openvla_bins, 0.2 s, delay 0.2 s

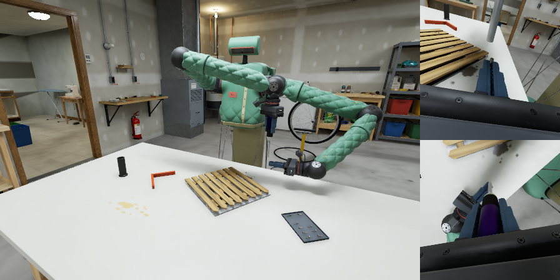R 297 -50 1010, 0 95 31, -46 -27 85, 30. L 321 124 1065, -87 -9 48, 49 -27 83, 2. Base. Camera 539, 0 -95 -31

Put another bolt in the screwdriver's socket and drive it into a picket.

128 129 129 128 128 128 45 128 128 128 128 128 128 9 128 128 128
